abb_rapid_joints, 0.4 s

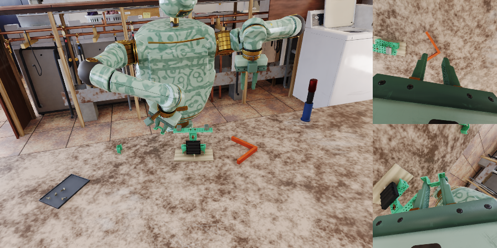R joints 104 24 -104 91 -105 123 61, 412 -131 916, -53 -17 -83, -49 -74 46, 23. L joints 125 52 -99 117 155 -119 92, 406 228 1041, -13 3 -99, 24 97 0, 31. Torso joints 267. Base. Camera 1249 -181 1392, -86 16 -49, 21 98 -5
T_ROB_R: MoveAbsJ [103.7,23.9,-104.3,91.2,-105.4,123.4,61.5], vmax, fine, tool0;
T_ROB_R: g_MoveTo 23.0;
T_ROB_L: MoveAbsJ [125.0,51.9,-99.5,117.4,154.6,-119.4,91.6], vmax, fine, tool0;
T_ROB_L: g_MoveTo 31.0;
Set_torso [266.5];
Set_base [0.0,0.0,0.0];

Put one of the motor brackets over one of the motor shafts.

T_ROB_R: MoveAbsJ [97.8,22.0,-95.4,85.8,-93.9,120.0,43.2], vmax, fine, tool0;
T_ROB_R: g_MoveTo 19.0;
Set_base [0.0,0.1,0.0];
